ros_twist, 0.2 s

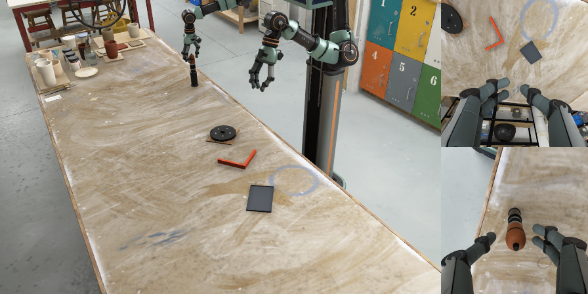R 394 -562 175, 1 0 -100, 91 41 1, 60, tips 0 -40 146, 12 38 146, -12 38 147. L 500 359 406, 36 10 -93, -18 98 4, 17, tips 0 18 146, 12 -16 146, -12 -16 146. Base. Camera 1229 1565 1108, -34 -75 -57, -89 45 -6

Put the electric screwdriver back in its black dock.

right_twist: {linear: {x: 0.000, y: 0.005, z: 0.172}, angular: {x: 0.00, y: 0.00, z: 0.00}}
right_gripper: {position: 0.061}
right_thumb: {thumb_x: 0.000, thumb_y: 0.000, thumb_z: 0.000}
right_index: {index_x: 0.000, index_y: 0.000, index_z: 0.000}
right_middle: {middle_x: 0.000, middle_y: 0.000, middle_z: 0.000}
left_twist: {linear: {x: 0.000, y: 0.000, z: 0.000}, angular: {x: 0.00, y: 0.00, z: 0.00}}
left_gripper: {position: 0.017}
left_thumb: {thumb_x: 0.000, thumb_y: 0.000, thumb_z: 0.000}
left_index: {index_x: 0.000, index_y: 0.000, index_z: 0.000}
left_middle: {middle_x: 0.000, middle_y: 0.000, middle_z: 0.000}
cmd_vel: {linear: {x: 0.000, y: 0.000}, angular: {z: 0.00}}
